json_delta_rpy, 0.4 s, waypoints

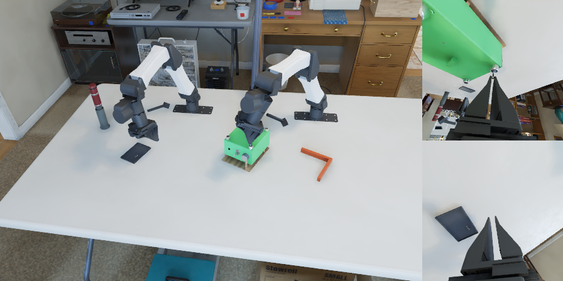R 422 -367 99, 14 18 -97, 47 85 23, 10. L 438 22 136, 12 -44 -89, 97 23 1, 6. Camera 1448 96 979, -75 -17 -64, -18 98 -5

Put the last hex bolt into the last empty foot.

{"right": {"position": {"x": 7.5, "y": -85.2, "z": -46.3}, "rotation": {"roll": -11.0, "pitch": 5.8, "yaw": 9.5}}, "left": {"position": {"x": 0.1, "y": 0.0, "z": -0.9}, "rotation": {"roll": 0.1, "pitch": 0.1, "yaw": 0.0}, "grip": 0.05}}
